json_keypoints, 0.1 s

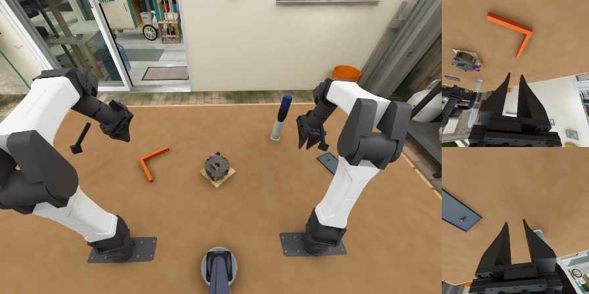R 389 -352 856, 9 12 -99, 4 99 13, 30. L 372 322 944, 32 -39 -87, 78 63 1, 21. Camera -82 -2 1403, 66 -2 -75, -3 -100 0
{"right": {"points": [378.1, -366.2, 975.0, 387.6, -376.3, 853.2, 389.4, -326.7, 859.5]}, "left": {"points": [333.8, 368.0, 1047.9, 387.9, 334.6, 944.2, 356.4, 309.0, 943.9]}}

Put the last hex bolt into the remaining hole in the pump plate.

{"right": {"points": [381.1, -404.8, 965.2, 391.1, -420.5, 844.0, 387.1, -370.7, 847.6]}, "left": {"points": [333.8, 368.0, 1048.0, 387.8, 334.7, 944.1, 356.3, 309.1, 943.9]}}
